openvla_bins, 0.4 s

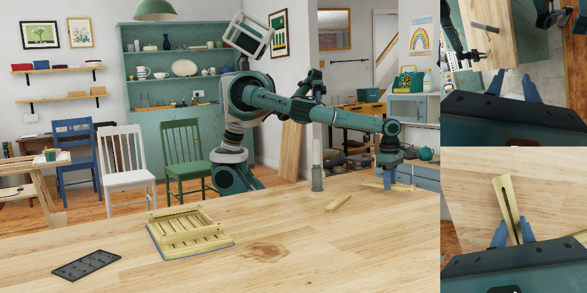R 604 138 1392, 8 98 17, -76 17 -63, 27. L 498 -212 1974, -4 82 -58, 15 57 80, 38. Base. Camera 447, -8 -98 -16

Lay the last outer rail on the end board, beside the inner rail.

117 78 169 149 105 120 0 127 122 111 128 128 128 89 128 128 128
